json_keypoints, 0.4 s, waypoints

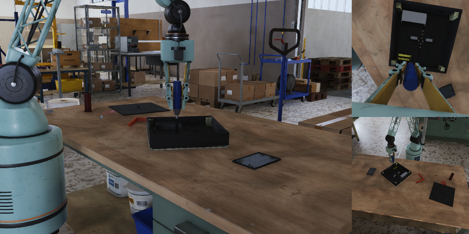R 242 -524 175, 0 0 -100, 28 -96 0, 31. Base. Camera -1076 -732 419, 96 15 -22, 16 -99 0
{"arm": {"points": [241.8, -524.0, 295.3, 234.7, -499.7, 175.3, 249.1, -548.8, 175.4]}, "base": [0.0, 0.0, 0.000]}

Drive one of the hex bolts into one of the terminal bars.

{"arm": {"points": [241.8, -523.8, 292.5, 239.1, -514.5, 172.5, 244.7, -533.7, 172.5]}}
